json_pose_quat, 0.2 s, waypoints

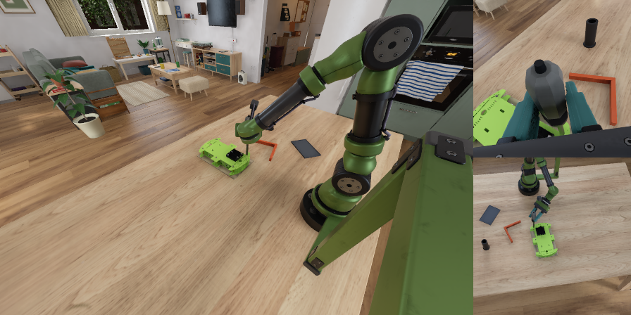R 393 -20 190, 54 -68 -50, -77 -63 2, 36. Camera 37 439 553, 50 -54 -67, -73 -68 0
{"arm": {"position": [0.393, -0.020, 0.190], "rotation": [0.221, 0.784, -0.366, 0.450], "gripper": 0.036}}

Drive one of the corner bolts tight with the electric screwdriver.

{"arm": {"position": [0.395, -0.019, 0.189], "rotation": [0.222, 0.784, -0.366, 0.450], "gripper": 0.000}}
